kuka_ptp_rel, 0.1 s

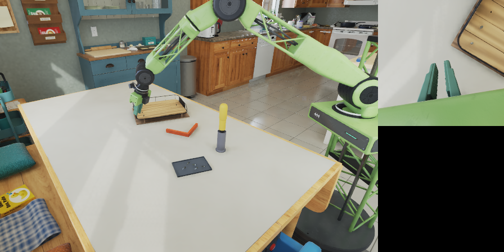R joints 17 57 77 -17 29 36, 1049 -331 95, 26 -23 -94, -62 -78 2, 16. Torso joints 651. Base. Camera 991 804 600, -17 -87 -47, -98 20 -1

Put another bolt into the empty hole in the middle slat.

PTP_REL {A1 -0.40, A2 -0.15, A3 0.46, A4 -1.20, A5 0.71, A6 -1.32}
